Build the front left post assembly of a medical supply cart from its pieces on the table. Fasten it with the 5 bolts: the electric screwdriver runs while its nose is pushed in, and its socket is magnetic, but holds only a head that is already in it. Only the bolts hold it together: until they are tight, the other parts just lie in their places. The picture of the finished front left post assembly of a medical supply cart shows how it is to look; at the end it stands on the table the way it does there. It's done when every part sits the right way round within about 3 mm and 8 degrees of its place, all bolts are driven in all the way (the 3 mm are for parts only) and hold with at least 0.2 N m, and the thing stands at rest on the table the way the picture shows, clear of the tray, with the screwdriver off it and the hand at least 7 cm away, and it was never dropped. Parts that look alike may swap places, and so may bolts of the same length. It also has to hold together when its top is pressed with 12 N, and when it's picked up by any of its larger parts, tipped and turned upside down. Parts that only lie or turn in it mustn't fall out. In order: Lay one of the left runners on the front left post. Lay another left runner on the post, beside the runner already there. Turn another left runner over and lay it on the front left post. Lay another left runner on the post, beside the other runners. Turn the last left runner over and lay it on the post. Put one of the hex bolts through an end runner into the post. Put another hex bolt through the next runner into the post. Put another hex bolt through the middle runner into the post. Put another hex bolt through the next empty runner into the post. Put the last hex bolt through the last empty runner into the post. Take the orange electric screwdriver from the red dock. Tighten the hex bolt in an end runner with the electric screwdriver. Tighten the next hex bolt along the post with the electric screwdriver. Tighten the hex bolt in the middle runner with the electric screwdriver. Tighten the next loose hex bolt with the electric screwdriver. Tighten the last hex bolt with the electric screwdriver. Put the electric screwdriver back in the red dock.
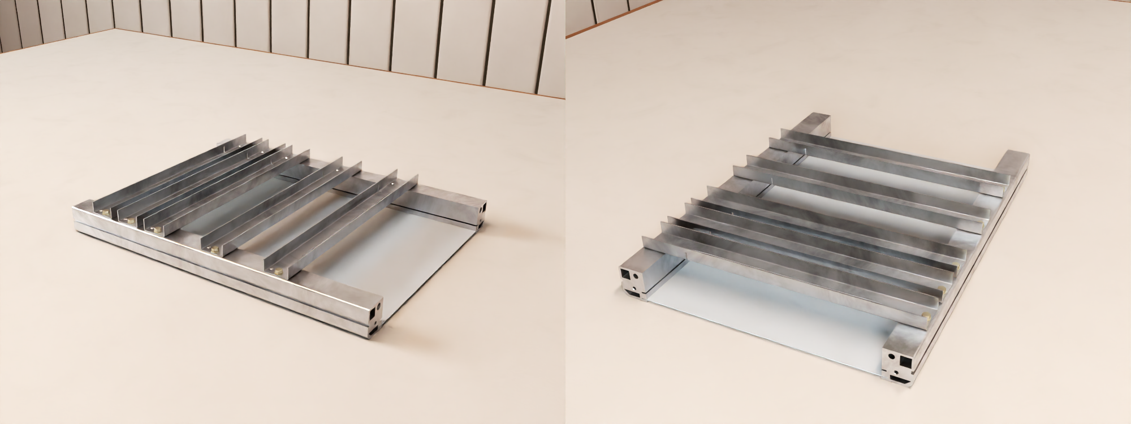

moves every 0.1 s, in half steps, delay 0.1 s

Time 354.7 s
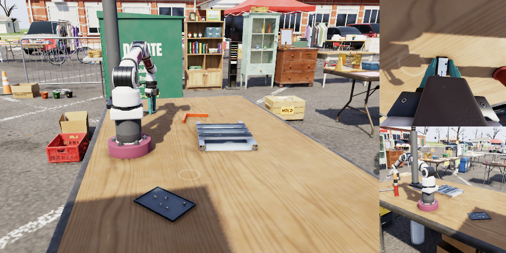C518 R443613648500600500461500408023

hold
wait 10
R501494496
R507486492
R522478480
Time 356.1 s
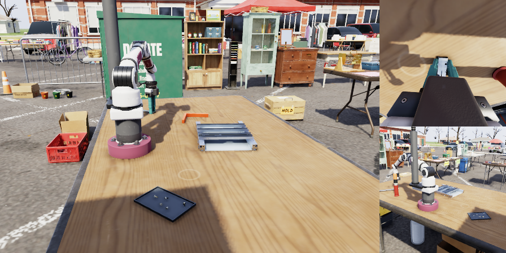C518 R444613647500600500461500408023

R537474466
R556476449
R568482437
R577494429
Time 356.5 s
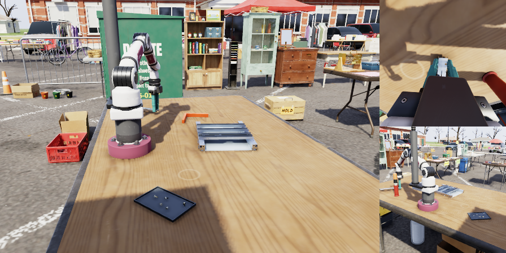C518 R453608639500600501461501408023

R580504428
R573514434
R560520442
R541522461
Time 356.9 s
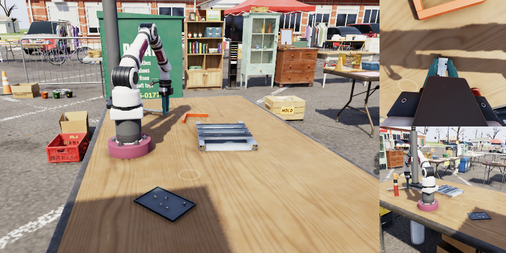C518 R470610624499600500461500408023

R524520479498500499500
R511514491
R505508498
hold
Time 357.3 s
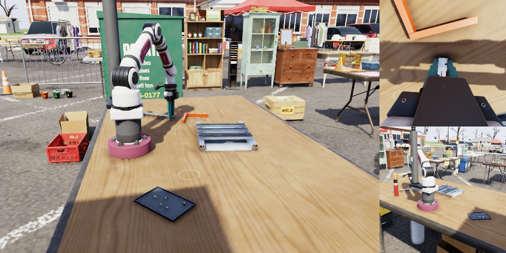C518 R473613621500600499461499408023

hold
R500500500
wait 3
R500500500500500500509
hold
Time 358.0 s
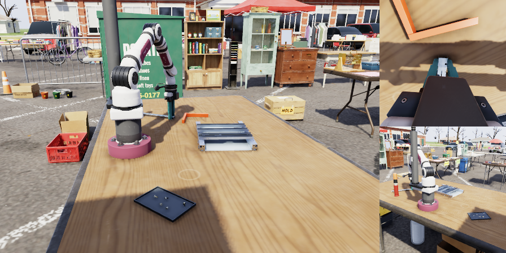C518 R473613621500600499461499408023

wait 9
R500498500
R500490500
R500478500501500503500
R501462498501500504500
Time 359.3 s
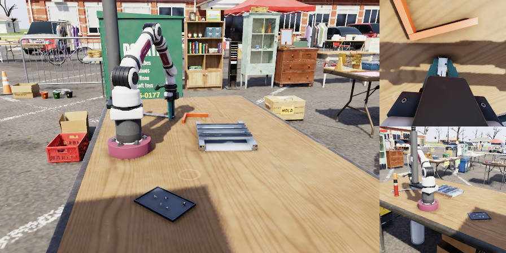C518 R473612621500600500461500408023

R501448496501500504509
R503434497502500507500
R504426499503500510500
R509420499504500512500
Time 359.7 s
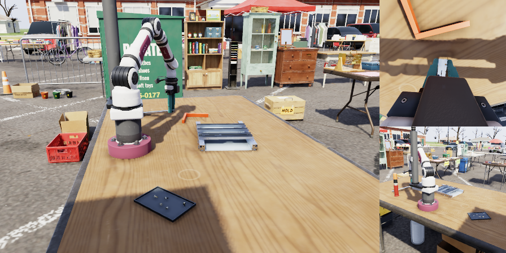C518 R474600621496600501461500408024

R511420498504500512500
R512422496506500515500
R512424496506500515500
R515424494505500516500
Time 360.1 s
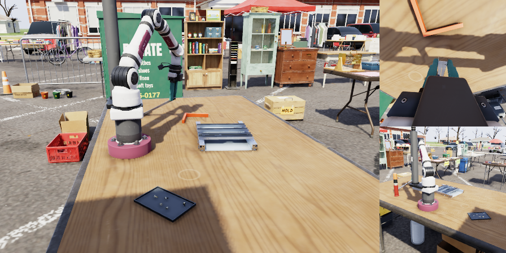C518 R476583620486599506461500408024

R514424496506500519500
R516426497508500520500
R516428497507500517500
R511434499502500505500
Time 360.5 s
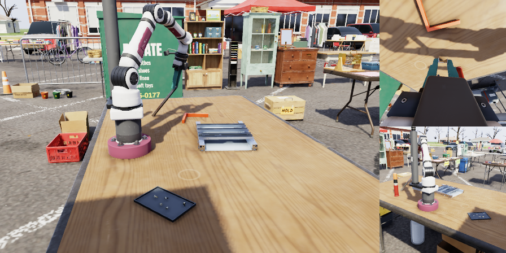C518 R480565619473595511461500408023

R502444501495500490500
R485466506486500472500
R469488510480500455500
R461502516477500445500
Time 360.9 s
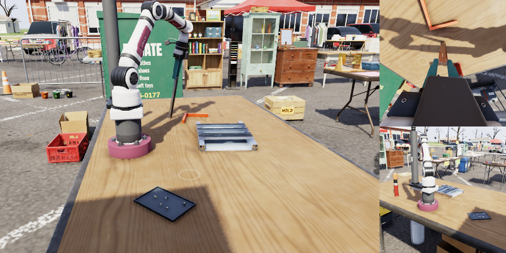C518 R478557620485599505461499408023

R459504520475500443500
R464502517481500451500
R473500512486500461500
R485500506493500478500
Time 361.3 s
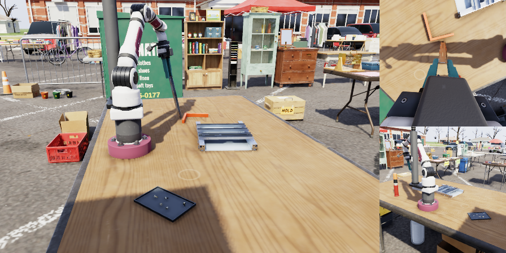C518 R469558624526596489461500408023

R495502502496500492500
hold
R500500500
hold
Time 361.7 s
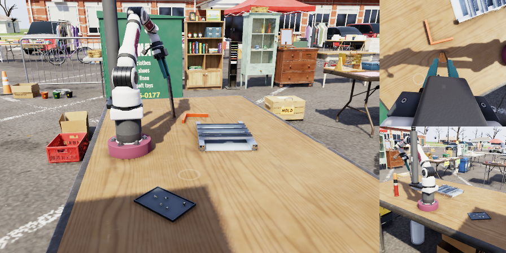C518 R468558624529595487461500408023

hold
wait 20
R498500499496500492500
R497500501491500482500
R496498501486500468500
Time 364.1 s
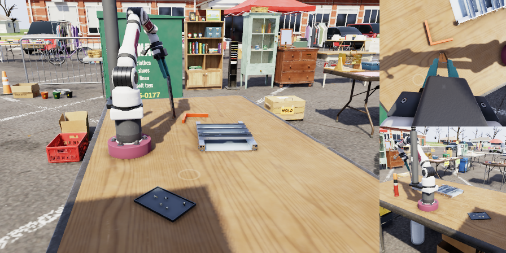C518 R468558624535592485461499408023

R495498502480500453500
R494498504475500443500
R495498502474500440500
R493498502474500440500
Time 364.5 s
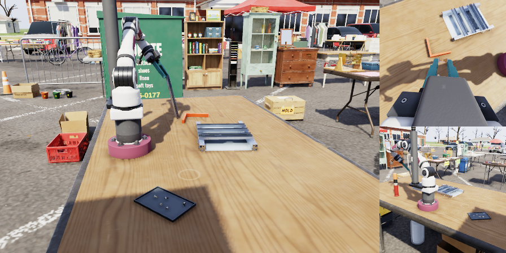C518 R467558625566570472461499408024

R493498502474498440500
R494498500477498445500
R496500501483500458500
R497500501488500473500
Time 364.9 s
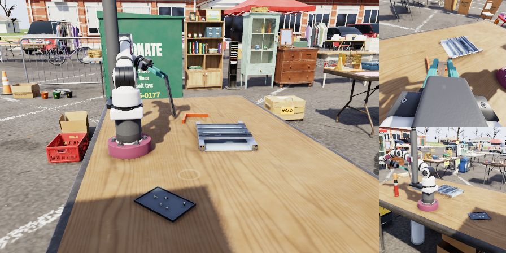C518 R465558625586536464461500408023

R500500500
hold
hold
hold
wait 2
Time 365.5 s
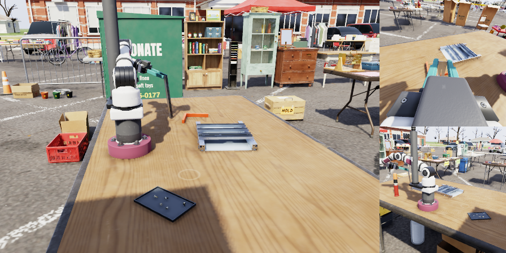C518 R465558625588531463462499408023

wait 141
R498502499
R497504501
R495506502
R492508504
R487508506502500501500
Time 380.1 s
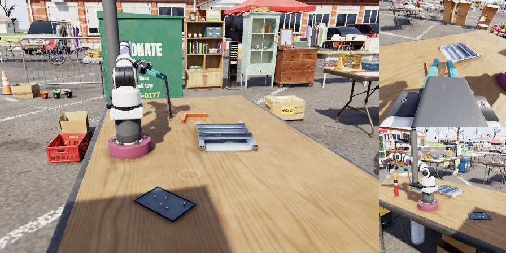C518 R464560626588531463461499408023

R482510509502500505500
R478510509506500515500
R475510510510500525500
R475508510514500532500
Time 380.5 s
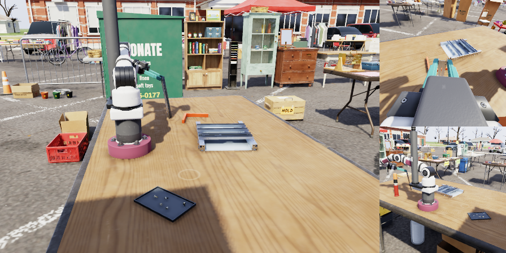C518 R459562628583543465461499408023

R478508509517500536500
R478508509517500537500
R477508511516500539500
R475508510516500539500
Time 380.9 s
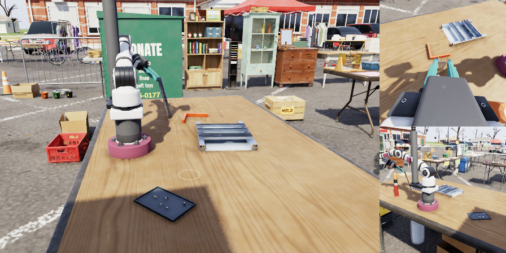C518 R455563629570565470461499408024

R475510510517500537500
R477510511517500537500
R477510511516500539500
R477512511516500539500
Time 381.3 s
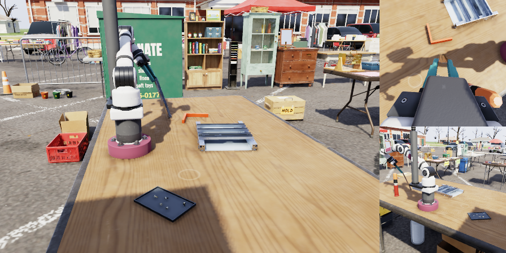C518 R450565631549584479461499408024

R476514509517500537500
R480512508515500535500
R485508506512500527500
R490504503508500520500
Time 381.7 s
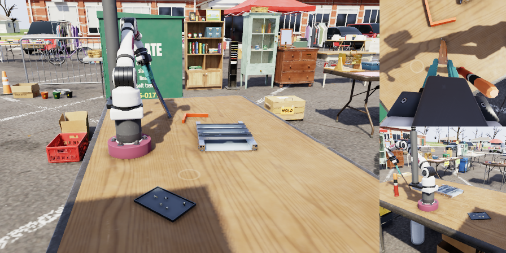C518 R446567633528595488461500408024

R495502502
hold
hold
hold
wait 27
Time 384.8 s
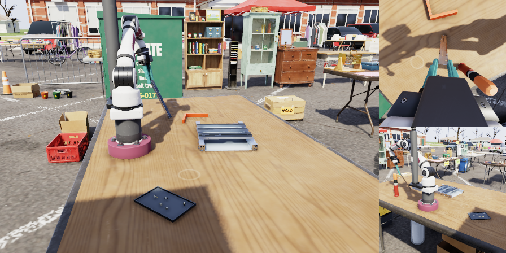C518 R446567633524597490462500408023

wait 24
R490508503501500503500
R478516509502500505500
R462532519503500510500
R447546524506500513500
R440558526507500515500
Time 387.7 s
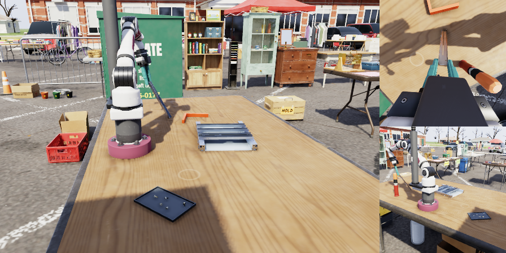C518 R438573636518598492461499408024

R440564526507500515500
R445572523506500515500
R450576521507500515500
R458578517508500513500
